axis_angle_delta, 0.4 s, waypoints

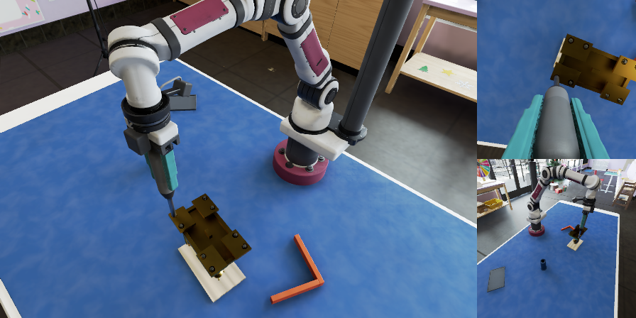R 450 -46 285, 0 1 -100, -9 100 1, 33. Camera 628 296 724, -51 -46 -73, -68 73 2

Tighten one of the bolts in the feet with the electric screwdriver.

position: 0.0 0.0 -0.5; gripper: 2.3
